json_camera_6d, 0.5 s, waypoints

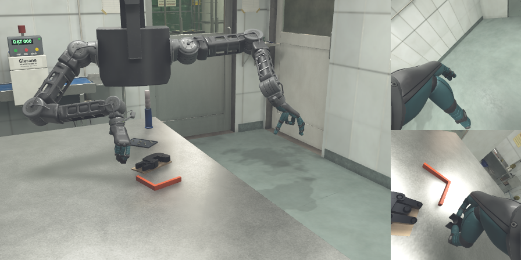R -303 120 1690, -18 94 30, 47 35 -81, 13, tips 16 27 107, 17 66 107, 7 45 62, -10 44 55. L 411 9 1821, -7 96 29, -99 -2 -16, 96, tips 15 12 123, 23 -105 124, 6 -107 125, -10 -41 66. Base. Camera 700, -1 -95 -30
{"right": {"position": [-0.303, 0.120, 1.690], "rotation": [0.863, -0.001, 0.505, 0.473, 0.353, -0.807], "gripper": 0.013, "thumb": [0.016, 0.027, 0.107], "index": [0.017, 0.066, 0.107], "middle": [0.007, 0.045, 0.062], "ring": [-0.010, 0.044, 0.055]}, "left": {"position": [0.411, 0.009, 1.821], "rotation": [0.142, 0.293, -0.945, -0.988, -0.021, -0.155], "gripper": 0.096, "thumb": [0.015, 0.012, 0.123], "index": [0.023, -0.105, 0.124], "middle": [0.006, -0.107, 0.125], "ring": [-0.010, -0.041, 0.066]}, "base": [0.000, 0.000, 0.000]}

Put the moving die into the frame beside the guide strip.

{"right": {"position": [-0.214, 0.089, 1.772], "rotation": [0.717, -0.168, 0.676, 0.695, 0.246, -0.676], "gripper": 0.000, "thumb": [0.017, 0.036, 0.103], "index": [0.020, 0.056, 0.103], "middle": [0.007, 0.045, 0.062], "ring": [-0.010, 0.044, 0.055]}, "left": {"position": [0.411, 0.009, 1.821], "rotation": [0.142, 0.293, -0.946, -0.988, -0.022, -0.155], "gripper": 0.096, "thumb": [0.015, 0.012, 0.123], "index": [0.023, -0.106, 0.125], "middle": [0.006, -0.106, 0.125], "ring": [-0.010, -0.041, 0.066]}, "base": [0.000, 0.000, 0.000]}
